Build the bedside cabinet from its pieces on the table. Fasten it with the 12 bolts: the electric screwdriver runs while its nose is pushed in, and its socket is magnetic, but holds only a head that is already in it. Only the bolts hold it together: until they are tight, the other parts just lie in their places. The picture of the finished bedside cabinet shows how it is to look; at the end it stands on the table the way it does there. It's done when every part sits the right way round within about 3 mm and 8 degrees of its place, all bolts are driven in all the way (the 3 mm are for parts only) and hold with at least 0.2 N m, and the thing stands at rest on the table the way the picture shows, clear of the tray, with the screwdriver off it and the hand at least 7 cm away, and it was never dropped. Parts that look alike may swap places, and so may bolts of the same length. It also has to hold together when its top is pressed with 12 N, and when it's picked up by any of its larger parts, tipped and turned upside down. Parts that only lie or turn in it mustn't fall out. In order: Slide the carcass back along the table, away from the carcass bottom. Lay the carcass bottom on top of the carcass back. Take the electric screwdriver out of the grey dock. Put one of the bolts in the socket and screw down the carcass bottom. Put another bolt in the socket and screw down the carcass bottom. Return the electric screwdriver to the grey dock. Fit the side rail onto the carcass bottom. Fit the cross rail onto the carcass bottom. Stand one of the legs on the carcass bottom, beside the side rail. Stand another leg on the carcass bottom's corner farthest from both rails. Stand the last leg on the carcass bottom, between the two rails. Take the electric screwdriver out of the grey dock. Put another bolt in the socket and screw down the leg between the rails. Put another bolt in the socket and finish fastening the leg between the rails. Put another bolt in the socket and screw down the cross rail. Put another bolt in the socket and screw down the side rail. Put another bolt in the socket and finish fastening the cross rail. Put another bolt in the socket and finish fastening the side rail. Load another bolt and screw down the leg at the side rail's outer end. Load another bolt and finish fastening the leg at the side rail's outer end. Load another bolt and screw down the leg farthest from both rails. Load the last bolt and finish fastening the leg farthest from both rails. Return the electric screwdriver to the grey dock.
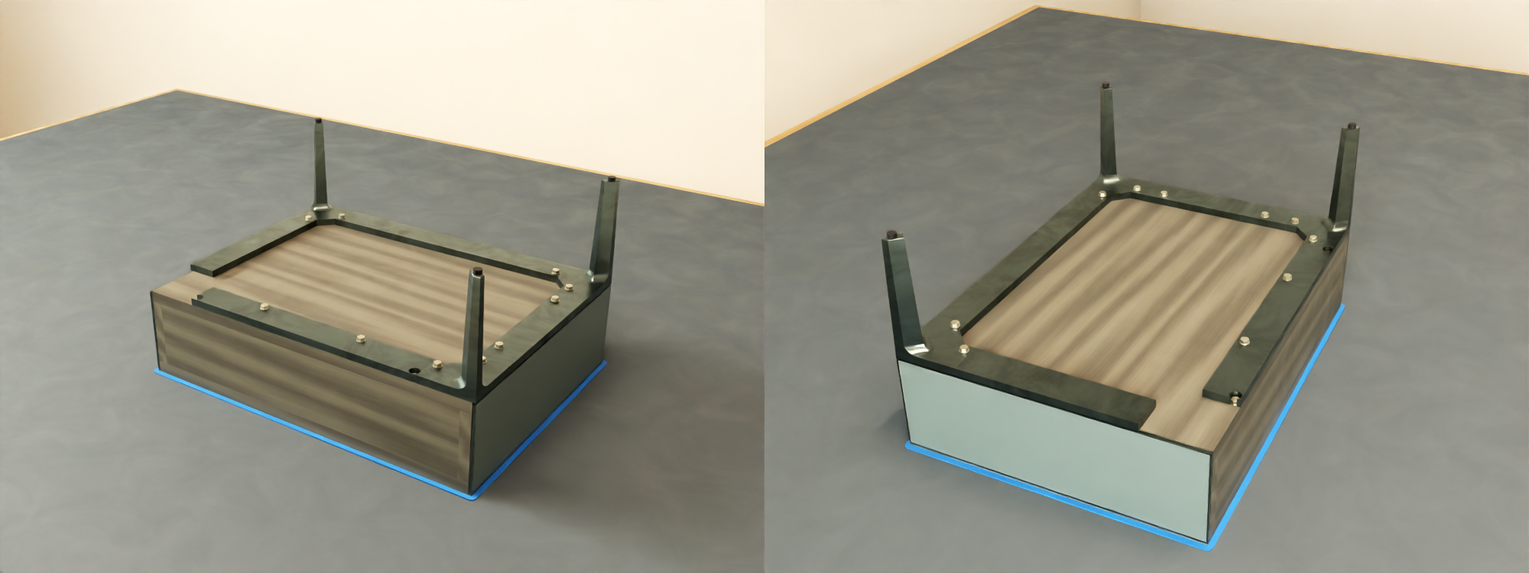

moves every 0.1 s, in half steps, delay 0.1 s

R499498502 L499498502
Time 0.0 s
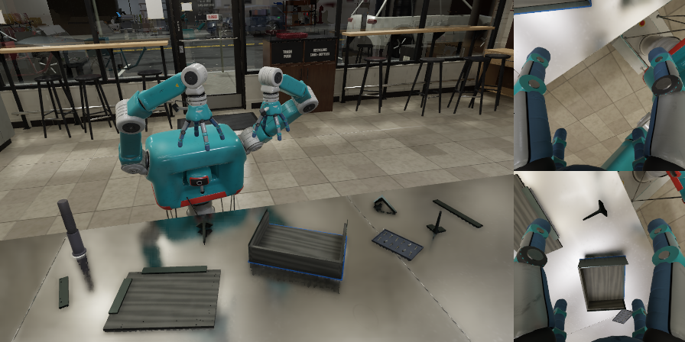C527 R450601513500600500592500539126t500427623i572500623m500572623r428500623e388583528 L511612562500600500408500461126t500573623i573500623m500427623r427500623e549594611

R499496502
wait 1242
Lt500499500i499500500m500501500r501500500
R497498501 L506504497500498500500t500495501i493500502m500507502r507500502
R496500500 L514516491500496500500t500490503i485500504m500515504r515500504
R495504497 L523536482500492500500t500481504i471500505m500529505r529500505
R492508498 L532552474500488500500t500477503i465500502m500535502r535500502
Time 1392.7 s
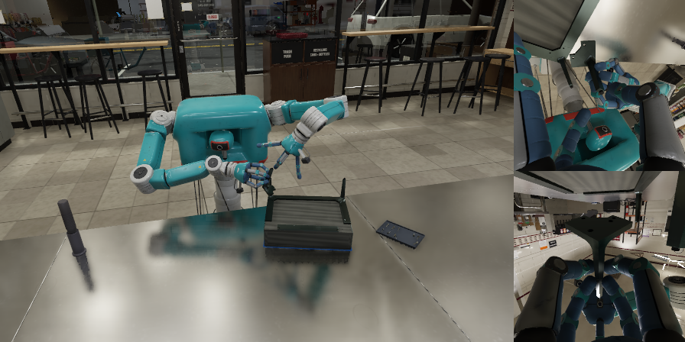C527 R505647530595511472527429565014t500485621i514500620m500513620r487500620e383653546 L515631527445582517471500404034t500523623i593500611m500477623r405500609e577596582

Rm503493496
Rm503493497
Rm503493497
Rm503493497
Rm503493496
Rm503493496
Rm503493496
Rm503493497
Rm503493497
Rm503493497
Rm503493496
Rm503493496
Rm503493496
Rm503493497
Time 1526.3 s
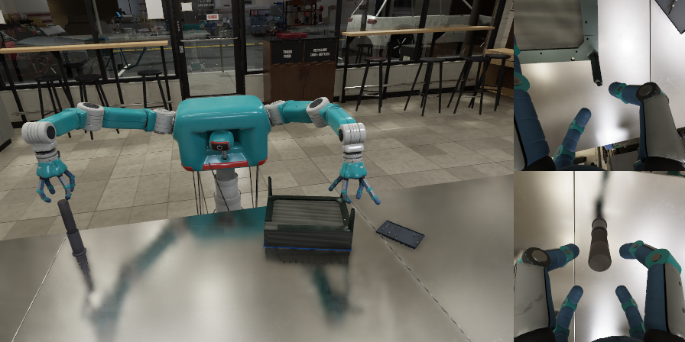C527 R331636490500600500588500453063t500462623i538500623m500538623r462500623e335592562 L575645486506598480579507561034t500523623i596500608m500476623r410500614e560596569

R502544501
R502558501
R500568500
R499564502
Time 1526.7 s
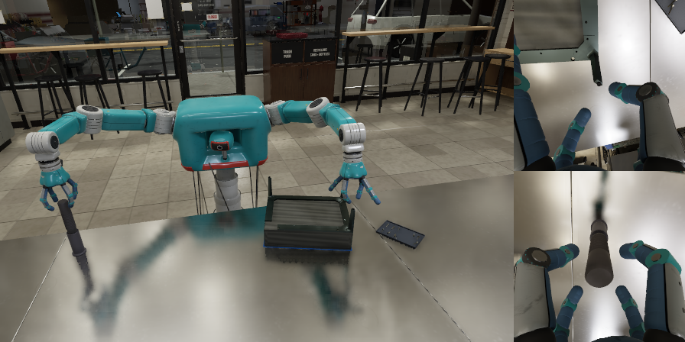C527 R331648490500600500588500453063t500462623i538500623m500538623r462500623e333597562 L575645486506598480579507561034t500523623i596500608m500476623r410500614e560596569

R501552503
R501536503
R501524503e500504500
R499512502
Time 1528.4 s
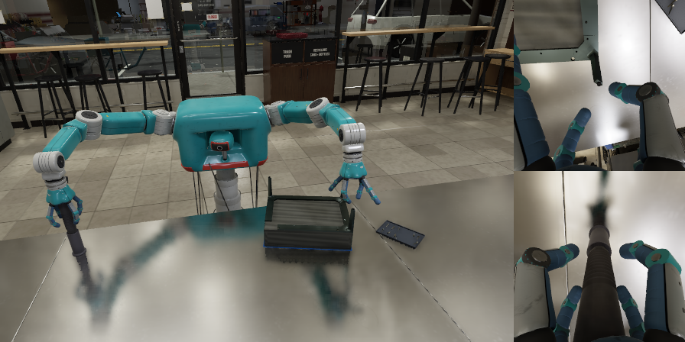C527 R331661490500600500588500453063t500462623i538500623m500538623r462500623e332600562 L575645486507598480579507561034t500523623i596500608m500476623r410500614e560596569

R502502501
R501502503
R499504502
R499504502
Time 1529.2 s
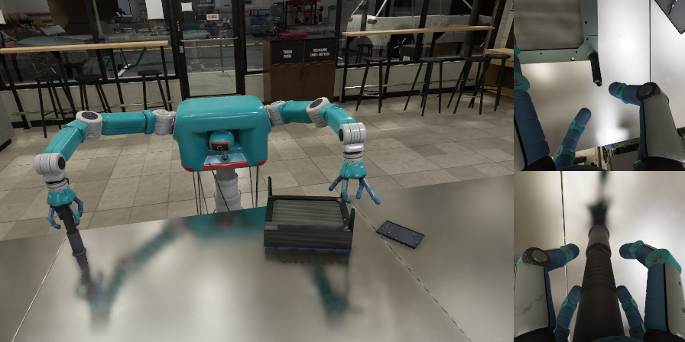C527 R331662490500600500588500453063t500462623i538500623m500538623r462500623e332601562 L575645486506598480579507561034t500523623i596500608m500476623r410500614e560596569

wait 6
Rt500502500i497500500m500497500r502500500
R500498500t500505500i495500500m500495500r505500500
Ri495500500m500495500
Rt500505500i495500500m500495500r505500500
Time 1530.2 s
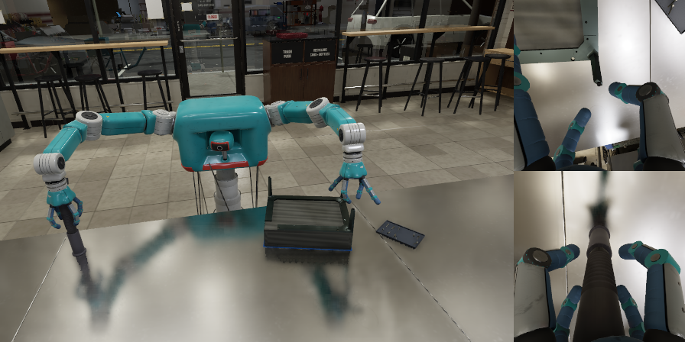C527 R331662490500600500588500453058t500464623i535500623m500535623r464500623e332601562 L575645486506598480579507561034t500523623i596500608m500476623r410500614e560596569

R501498503t500505500i495500500m500495500r505500500
Rt500505500i495500500m500495500r505500500
Rt500505500i495500500m500495500r505500500
Rt500505500i495500500m500495500r505500500
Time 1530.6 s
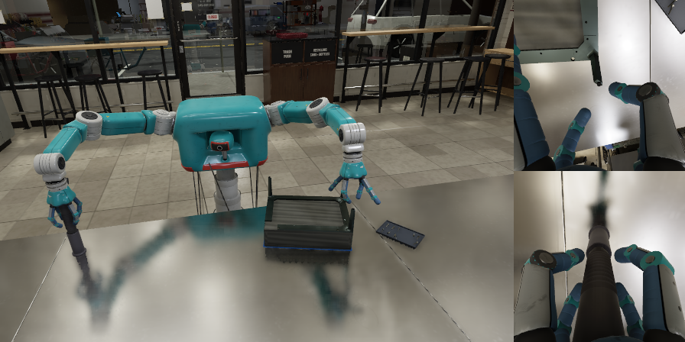C527 R331662490500600500588500453046t500470623i530500623m500530623r469500623e332601562 L575645486506598480579507561034t500523623i596500608m500476623r410500614e560596569

Rt500505500i495500500m500495500r505500500
Rt500505500i495500500m500495500r505500500
Rt500505500i495500500m500495500r505500500
Rt500505500i495500500m500495500r505500500
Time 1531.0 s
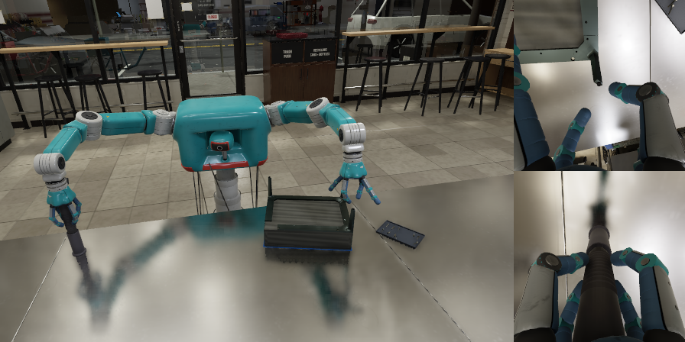C527 R331662490500600500588500453035t500476623i524500623m500524623r475500623e332601562 L575645486506598480579507561034t500523623i596500608m500476623r410500614e560596569

Rt500505500i495500500m500495500r505500500
Rt500499500i495500500m500495500r505500500
Rt500503498i496500498m500495498r504500498
Rt500515493i481500490m500481490r519500490
Rt500525486i469500479m500469479r531500479
Rt500528483i464500473m500464473r536500474
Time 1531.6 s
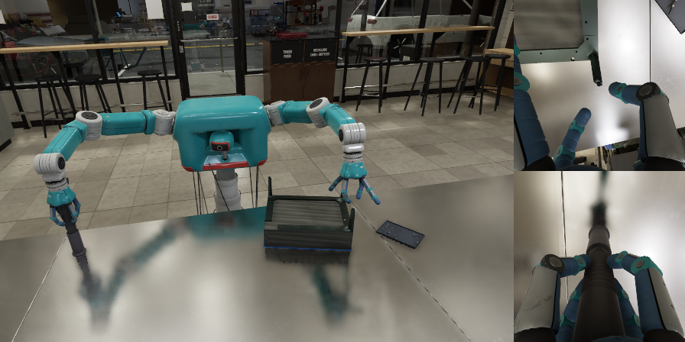C527 R331662490500600500588500453026t500480623i519500622m500520623r480500622e332601562 L575645486507598480579507561034t500523623i596500608m500476623r410500614e560596569

Ri465500474
Rt500526483m500465474r535500475
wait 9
R500494500
R500486500
R502470501
R502448501
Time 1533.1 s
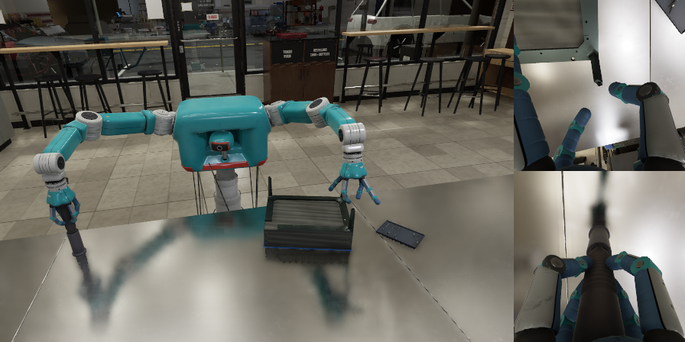C527 R331660489500600500588500453025t500481622i519500622m500519623r480500622e332600562 L575645486507598480579507561034t500523623i596500608m500476623r410500614e560596569

R502430501
R501422498
R501422498
R499424502
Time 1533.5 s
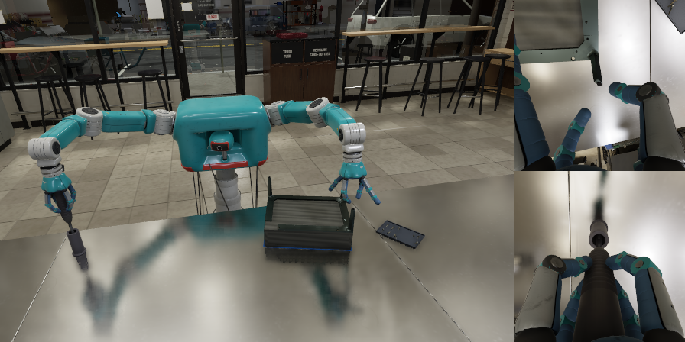C527 R332645489500600500588500453025t500481622i519500622m500519623r480500622e334595561 L575645486507598480579507561034t500523623i596500608m500476623r410500614e560596569

R498434504
R500452504
R500470504
R501484503
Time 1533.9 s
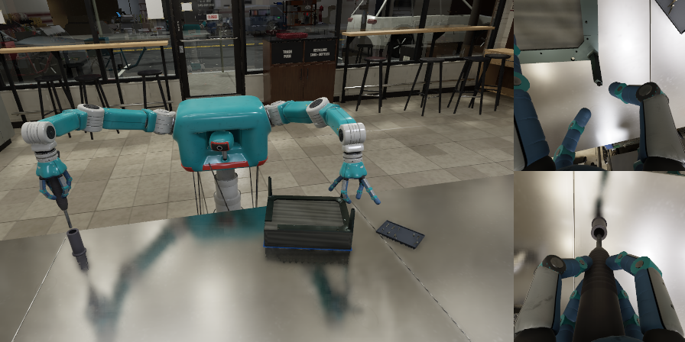C527 R331635489500600500588500453025t500481622i519500622m500519623r480500622e336593561 L575645486507598480579507561034t500523623i596500608m500476623r410500614e560596569

hold
hold
hold
Rt500526484
hold
hold
hold
hold
hold
hold
hold
hold
Rr534500476
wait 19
Lt500501500r495500496
Lt500507502m500493502
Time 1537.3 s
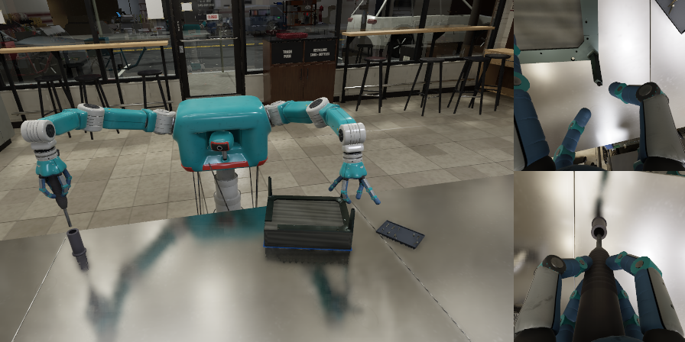C527 R331634489500600500588500453025t500481622i519500622m500519623r480500622e336592561 L575645486507598480579507561034t500524623i596500608m500476623r409500613e560596569

Lt500523505m500477505
Lt500538503m500461503r496500497
Lt500539499m500458498
Rr534499476 Lt500526496m500470495
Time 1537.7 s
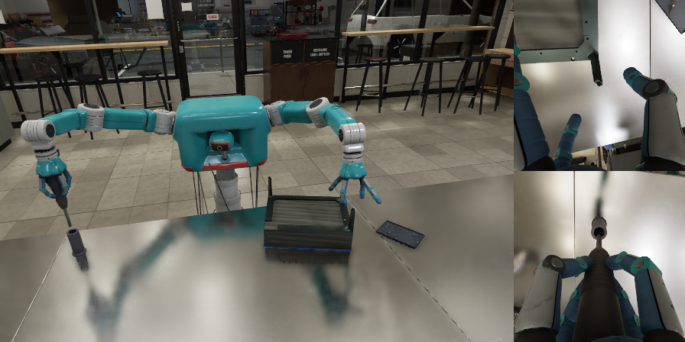C527 R332634489500600500588500453025t500481622i519500622m500519623r480500622e336592561 L575645486507598480579507561102t500558627i596500608m500443628r405500610e560596569

Rr534499476 Lt500515495r498500498
Rr534499476 Lt500507497
Rr534499476 Lt500504499
Rr534499476 Lt500501500
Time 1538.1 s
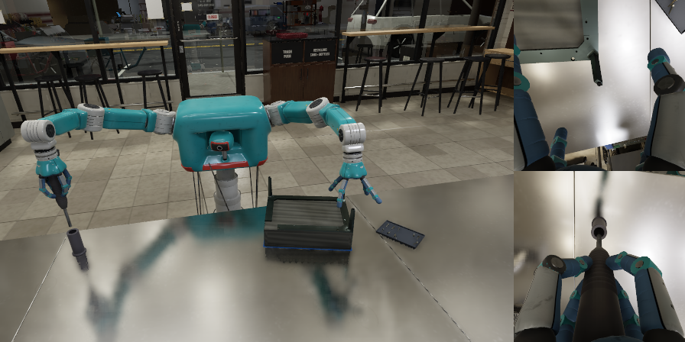C527 R331634489500600500588500453025t500481622i519500622m500519623r480500622e336592561 L575645486507598480579507561126t500573623i596500608m500428623r405500610e560596569

Ri466499475r534499476
Rr534499476 Lt500499500
Rr534499476
Rr534499476
Rr534499476
Rr534499476
Rm500464473r534499476
Rr534499476
Rr534499476
Rr534499476
Ri465499475r534499476
Ri465499475r534499476
Ri466499475r534499476
Ri466499475r534499476
Ri466499475r534499476
Ri466499475r534499476
Ri466499475r534499476
Ri466499475r534499476
Ri466499475r534499476
Ri466499475r534499476
Ri466499475r534499476
Ri466499475r534499476
Ri466499475r534499476
Ri466499475r534499476
Ri466499475r534499476
Ri466499475r534499476
Ri466499475r534499476 L498496504t500498500m500501500
R505492507i466499475r534499476 L489498508500506500500t500494502i499500501m500507503r499500499
R514488512i466499475r534499476e494488512 L477498513503514499500t500489503i496500503m500516504r502500501
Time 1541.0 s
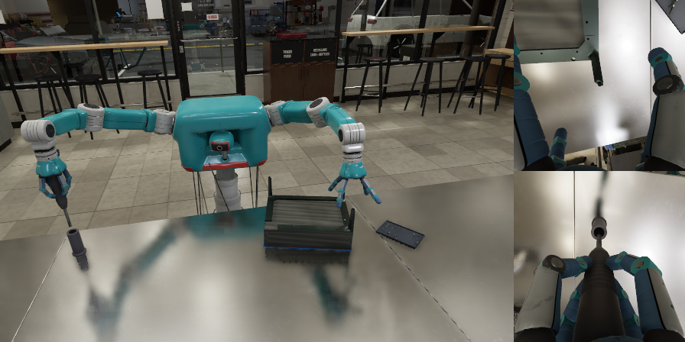C527 R332634490500600500588500453025t500481622i519500622m500519623r480500622e336592561 L574645487506598480580507559126t500571623i596500608m500429624r405500610e561596570

R529482522i466499475r534499476 L456498524504524497500t500484504i495500504m500524505r504500504
R543478529i466499475r534499476 L437500535504534497500t500488502i495500504m500519503r506500505
R556476536i466499475r534499476 L423500543505542498500t500489501i495500504m500517501r505500504
R566472539i466499475r534499476 L415500546508546497500t500495499i495500504m500507499r505500504
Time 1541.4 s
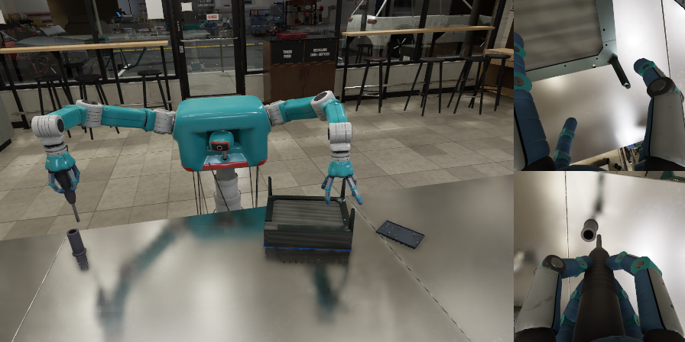C527 R339632494500600500588500453025t500481622i519500622m500519623r480500622e334589565 L564646492504598481590504543093t500556627i591500612m500450628r410500614e565591574

R566470541i466499475r534499476 L412498544508546497500t500494499i494500504m500509498r504500503
R563470544i466499475r534499476 L410498543507546499500t500495498i494500504m500504497r503500502
R565470543i466499475r534499476e495482518 L407496544507546499500t500490497i494500504m500510496
R566470541i466499475r534499476 L406498546506546497500t500483496i494500503m500514494r502500501
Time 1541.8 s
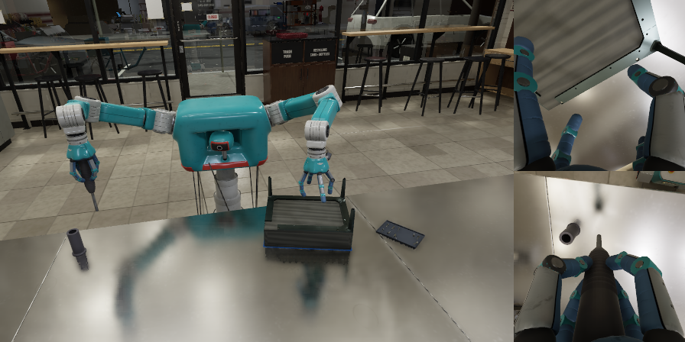C527 R355625504499600500588500453025t500481622i519500622m500519623r480500622e330585571 L541646502500599487600501504072t500547625i584500617m500461625r415500618e566585577

R566472541i466499475r534499476 L407498544506546497500t500482495i494500503m500517493
R565472543i466499475r534499476 L407498544508546497500t500486496i494500503r502500501
R567470544i466499475r534499476 L412498544508546497500t500491496i495500503m500510496r503500502
R571470541i466499475r534499476e513480500 L414498543507546499500t500497497i495500502m500502498r504500502
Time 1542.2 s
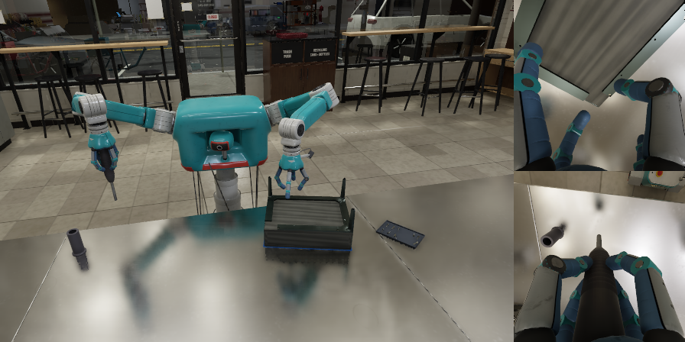C527 R368621512500600500588500453025t500481622i519500622m500519623r480500622e331583572 L523646511499600492596499473040t500529620i578500620m500476619r417500619e563583576

R570470539i466499475r534499476 L413502545507546499500t500494495m500511488r502500501
R567470540i466499475r534499476 L411506546506546497500t500490491i497500501m500510486
R557472534i466499475r534499476 L413504541506542497500t500488487i499500500m500510487r501500500e456492481
R546474528i466499475r534499476 L422500536505538498500t500493491i499500501m500502496r502500501
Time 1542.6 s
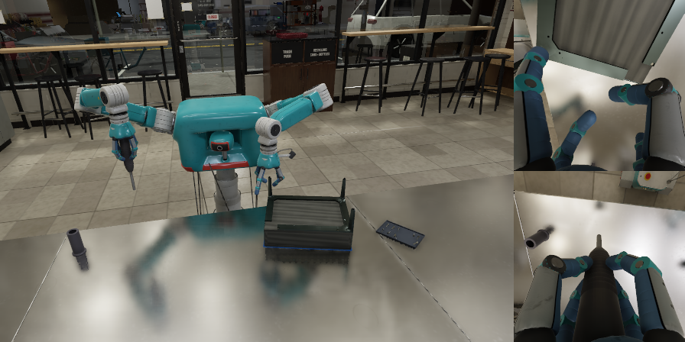C527 R384615521500600500588500453025t500481622i519500622m500519623r480500622e335578571 L501648521499600498579499439016t500518610i574500622m500488606r420500620e554582571

R532482521i466499475r534499476 L448500527504528500500i501500500r502500501
R519486515i466499475r534499476 L467500519503518499500m500500501r503500501
R510488507i466499475r534499476 L484498510t500493500m500508498r502500501
Ri466499475r534499476 L495496504500502500500
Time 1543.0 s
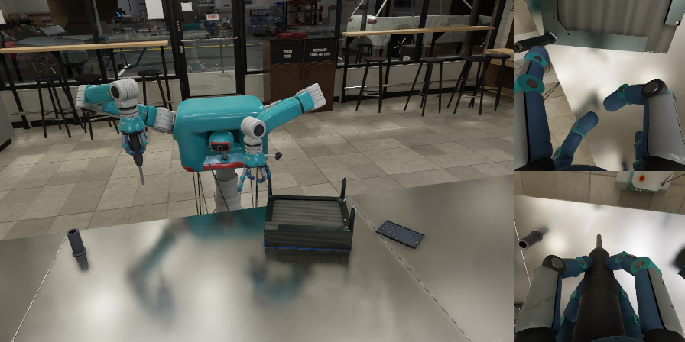C527 R389613524500600500588500453025t500481622i519500622m500519623r480500622e337577570 L493648525500600500569500427011t500514606i574500622m500490605r423500622e549582569

Ri466499475r534499476 Lr502500500
Ri466499475r534499476 Lt500495499m500505499r501500500
Ri466499475r534499476 Lt500495500m500504500r501500500
Ri466499475r534499476
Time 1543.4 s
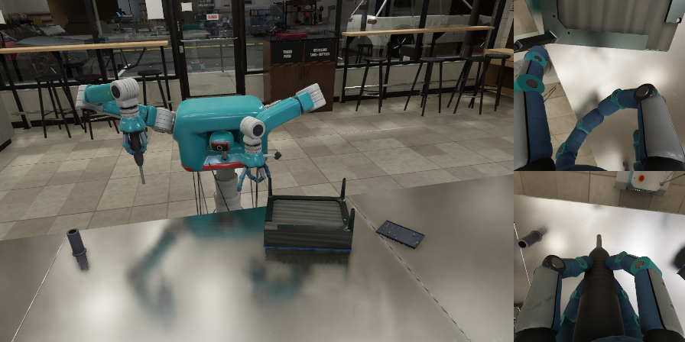C527 R389613524500600500588500453025t500481622i519500622m500519623r480500622e337577570 L493648525500600500569500427000t500507606i575500622m500496604r425500622e549582569

Ri466499475r534499476 Lt500505505i517500490m500492507r483500490
Ri466499475r534499476 Lt500505504
Ri466499475r534499476 L499496502r485500491
Ri466499475r534499476 Li510500493r491500493
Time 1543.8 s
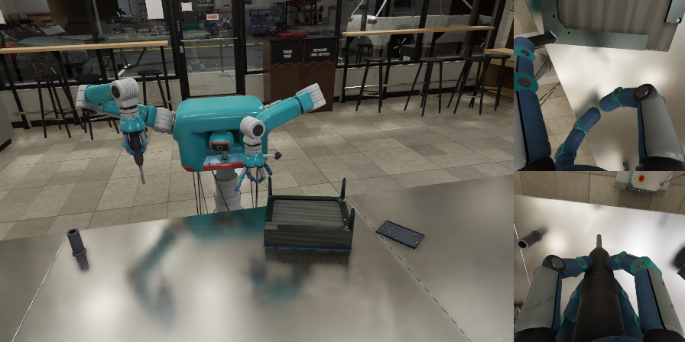C527 R389613524500600500588500453025t500481622i519500622m500519623r480500622e337577570 L493648525500600500569500427007t500511611i588500615m500491610r411500614e549582569

Ri466499475r534499476 Li507500494r494500495
Ri466499475r534499476 Li505500496
Ri466499475r534499476
Ri466499475r534499476 Li502500498
Ri466499475r534499476 Li501500499
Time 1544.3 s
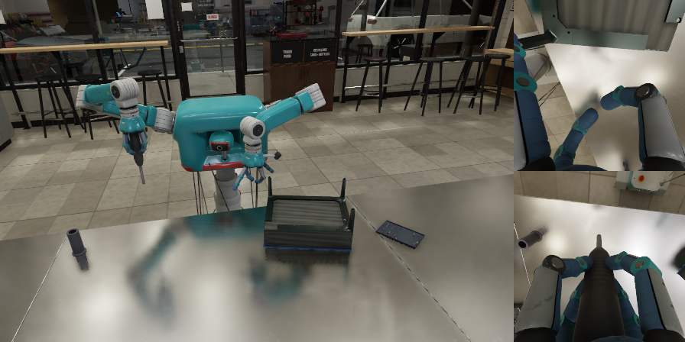C527 R389613524500600500588500453025t500481622i519500622m500519623r480500622e337577570 L493648525500600500569500427010t500512611i596500609m500488611r404500609e549582569

Ri466499475r534499476 Le505514496
Ri466499475r534499476 Li501500499e514536490
Ri466499475r534499476 Le516550486
Ri466499475r534499476e501496503 Li502500498e515552485
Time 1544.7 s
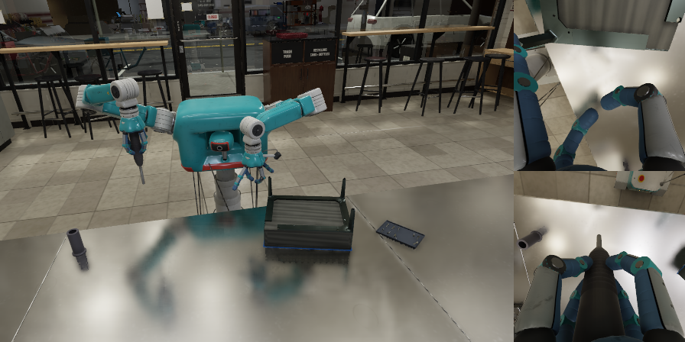C527 R389613524500600500588500453025t500481622i519500622m500519623r480500622e337577570 L493648525500600500569500427010t500512611i595500610m500488611r404500609e551589568

Ri466499475r534499476 Le512554486
Ri466499475r534499476 Le507554486
Ri466499475r534499476 Le505558487
Ri466499475r534499476 Le499556488
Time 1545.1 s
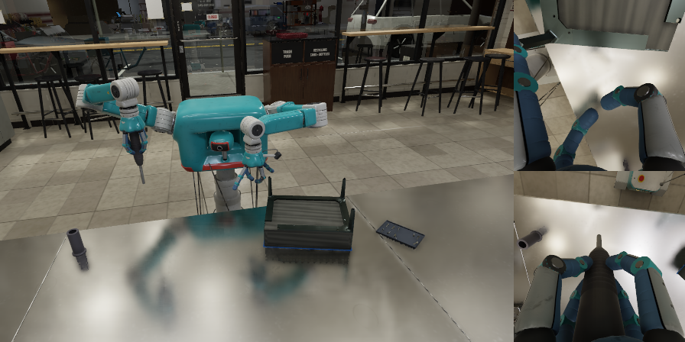C527 R389612524500600500588500453025t500481622i519500622m500519623r480500622e337576570 L493648525500600500569500428010t500512611i595500610m500488611r404500609e553601565

Ri466499475r534499476e499500502 Le497554489
Ri466499475r534499476
Ri466499475r534499476
Ri466499475r534499476
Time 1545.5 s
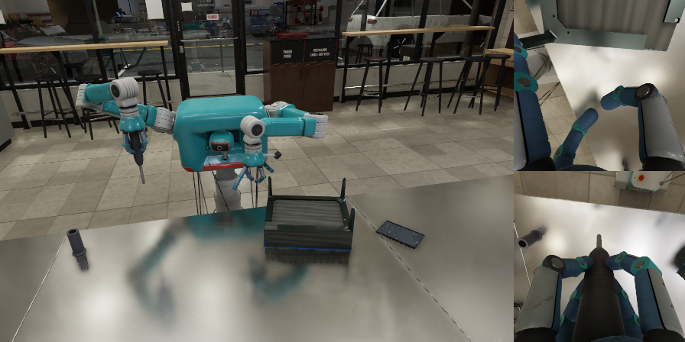C527 R389612524500600500588500453025t500481622i519500622m500519623r480500622e337576570 L493648525500600500569500428010t500512611i595500610m500488611r404500609e553607563

Ri466499475r534499476
Ri466499475r534499476
Ri466499475r534499476
Ri466499475r534499476
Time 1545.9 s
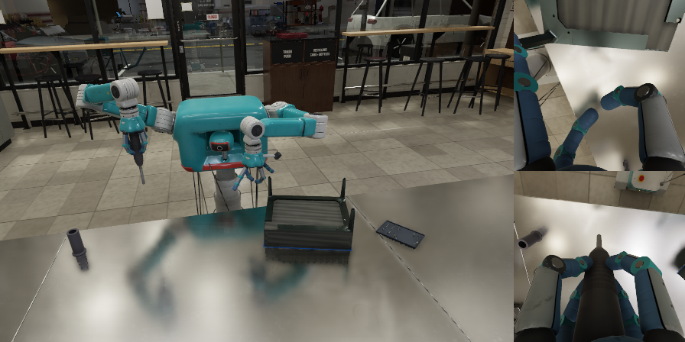C527 R389612524500600500588500453025t500481622i519500622m500519623r480500622e337576570 L493648525500600500569500427010t500512611i595500610m500488611r404500609e553607563

Ri466499475r534499476
Ri466499475r534499476
Ri466499475r534499476
R501496503i466499475r534499476 L503496504 B498500503
R508496497500498500500i466499475m500464472r534499476 L509496505500498500500 B495500511
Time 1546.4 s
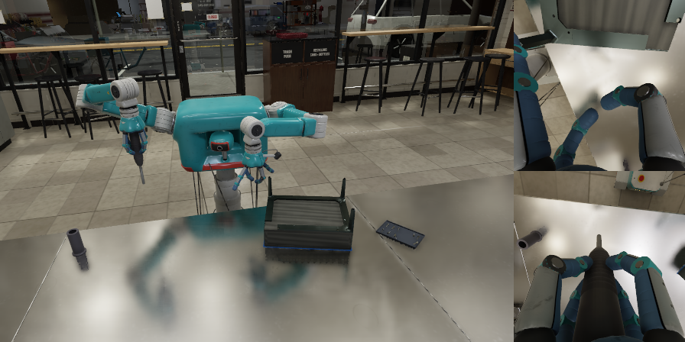C527 R389613524500600500588500453025t500481622i519500622m500519623r480500622e337576570 L493648525500600500569500428010t500512611i595500610m500488611r404500609e553607564

R519494494500496500500i466499475r534499476 L517496511500496500500 B491500521
R530494491500494500500i466499475r534499476 L527496514500494500500 B487500530
R534494491498492499500i466499476r534499477 L532496517500492500500 B483501539
R537494490498492499500i466499476r534499477 L534498518500492500500 B480502547
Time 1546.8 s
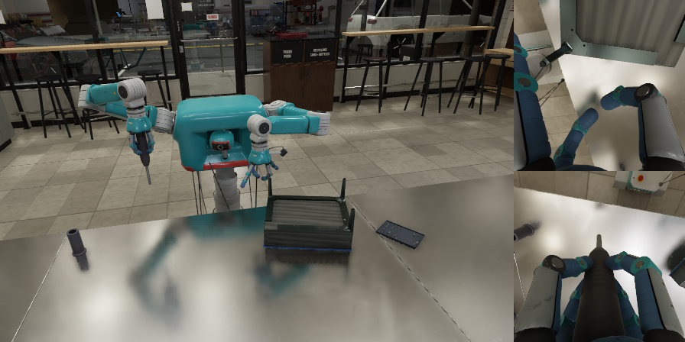C527 R399613523500600500592500462025t500481622i519500622m500519622r480500622e345576564 L502648534500600501576500435010t500512611i595500610m500488611r404500609e561607579

R539496491500492500500i466499475r534499476 L535498518500492500500 B476503557
R542496493500492500500i466499475r534499476 L538498522500492500500 B473504569
R547494495500490500500i466499475r534499476 L540496527500490500500 B470504582
R555494495498488499500i466499476r534499477 L542496531500488500500 B468505594
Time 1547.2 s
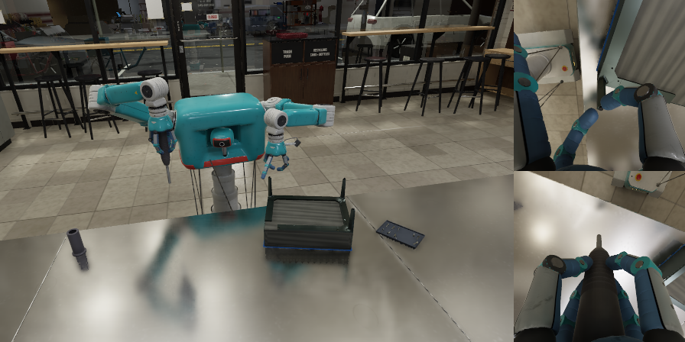C527 R420613526500600500598500480025t500481622i519500622m500519622r480500622e360575557 L519648556500600500587500450010t500512611i595500610m500488611r404500609e571608612

R553494498498490499500i466499476r534499477 L540498532500490500500 B467506600
R542496502500492500500i466499475r534499476 L531496527500492500500 B465508604
R530494507500494500500i466499475r534499476e530492498 L522496523 B464510606
R520494508i466499476r534499477 L515496519500498500500 B464512606
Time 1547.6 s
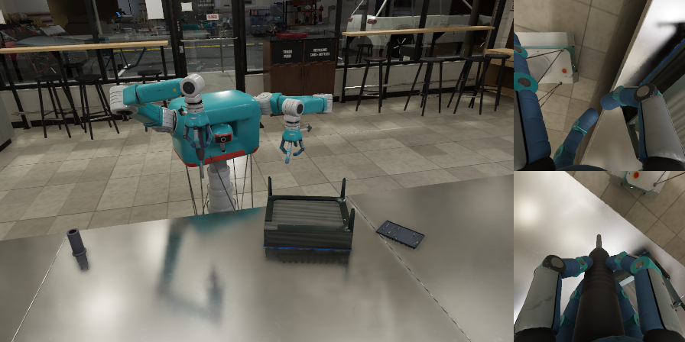C527 R447613534500600500600500506025t500481622i519500622m500519622r480500622e379575552 L535648589499600500597501474010t500512611i595500610m500488611r404500609e574608649

R516494508498498499500i466499476r534499477 L510496514500498500500 B465514607
R510496507i466499476r534499477 L506496510 B467516606
R506496505i466499476r534499477 L506496505 B468518606
R502496505i466499476r534499477 L504498505 B469520603
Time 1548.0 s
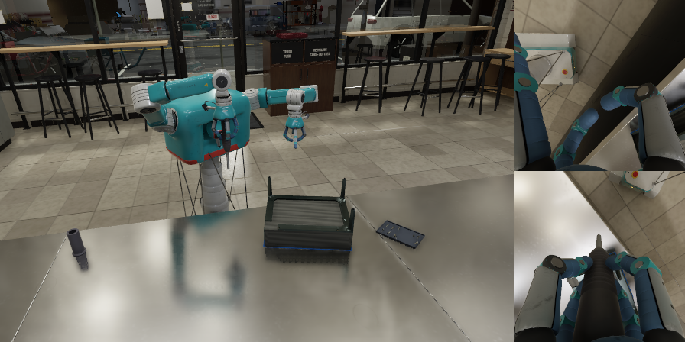C527 R469613553500600500595500530025t500481622i519500622m500519622r480500622e398574552 L540648628499600500600501499010t500512611i595500610m500488611r404500609e564607696

R495494504500502500500i466499476r534499477 L500498500 B471522597
R488494501500504500500i466499476r534499477 L497496492501504498500 B473524592
R486496497500504500500i466499476r534499477 L499496488 B475526588
R484496496500504500500i466499476r534499477 L499498488500504500500 B477528581
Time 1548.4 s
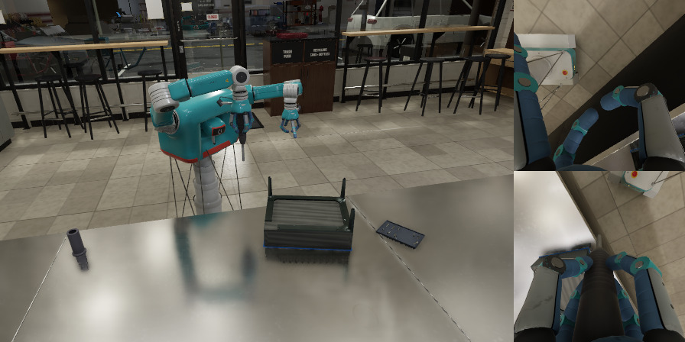C527 R482613571500600500588500548025t500481622i519500622m500519622r480500622e413574555 L537648659500600500598500518010t500512611i595500610m500488611r404500609e545607730

R483496493500506500500i466499476r534499477 L498498483500506500500 B480530574
R478494491500506500500i466499476r534499477 L498496478500506500500 B484532565
R478496486500506500500i466499476r534499477 L500498475500506500500 B487533557
R474496484500508500500i466499476r534499477 L498498474500508500500 B490534549
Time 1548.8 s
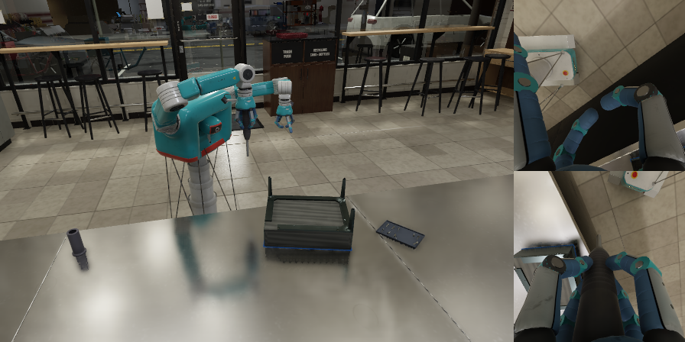C527 R485613582500600500582500557025t500481622i519500622m500519622r480500622e420574556 L532648674500600500596500528010t500512611i595500610m500488611r404500609e530608746

R472494485500508500500i466499476r534499477 L493496474500508500500 B494535540
R472494485500508500500i466499476r534499477 L497496471500508500500 B500536527
R470496480502508501500i466499476r534499477 L502498462500510500500 B508538515
R468496474502510501500i466499476r534499477e461498484 L503498456500510500500 B518538501
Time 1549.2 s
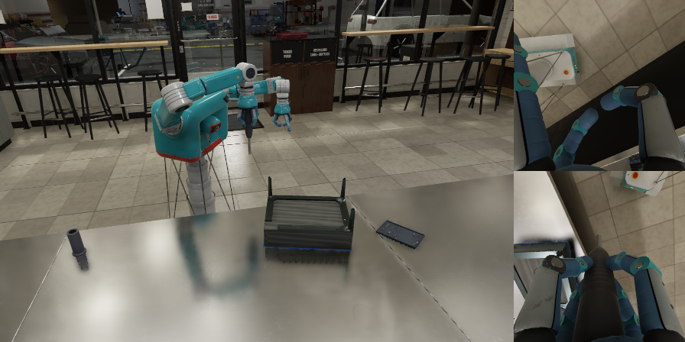C527 R490613587500600500579500562025t500481622i519500622m500519622r480500622e429575553 L531648682500600500594500534010t500512611i595500610m500488611r404500609e522608752

R466496471500510500500i466499476r534499477 L498498456500510500500 B527539499
R479494484500506500500i466499476r534499477 L498496478 B535539506
R503494504i466499476r534499477 L504498505 B543540512
R517496511499498502500i466499476r534499477 L506500514500496500500 B550540518
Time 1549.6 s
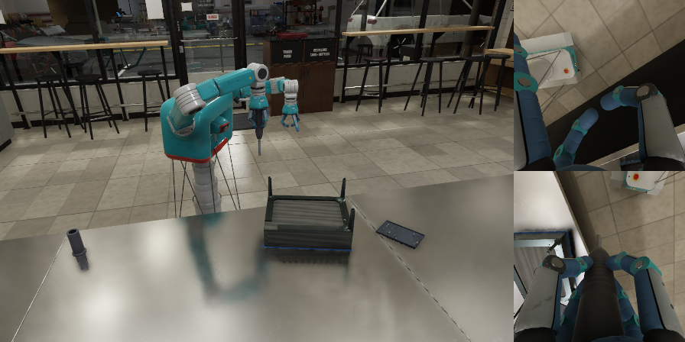C527 R505612583500600500578499563025t500481622i519500622m500519622r480500622e450574547 L545648679500600500594500535010t500512611i595500610m500488611r404500609e533608750

R518498514499496502500i466499476r534499477 L502500517 B556540523
R513496514500494500500i466499476r534499477 L500498518500496500500 B561541526
R511494513i466499476r534499477 L498496517500496500500 B565542528
R511496510500498500500i466499476r534499477 L498498512 B567542529
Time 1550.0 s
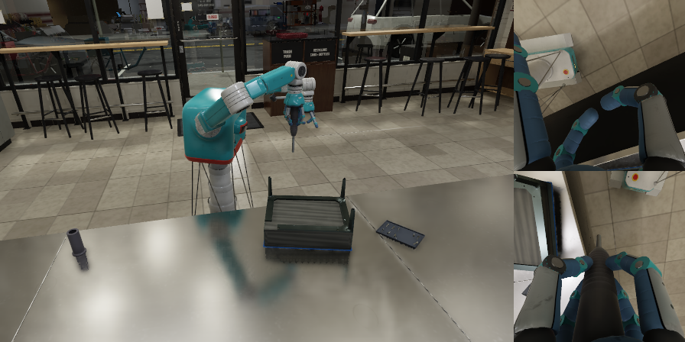C527 R547612592500600500566500575025t500481622i519500622m500519622r480500622e499574548 L570648693500600500587500550010t500512611i595500610m500488611r404500609e548608762

R503496506i466499476r534499477 L498496508500498500500 B567543529
R500494504i466499476m499464473r534499477 L499496506 B566543528
R495494504i466499476m499464473r534499477 B564544525
R495494502i466499476m499464473r534498477 L500498500 B560545522
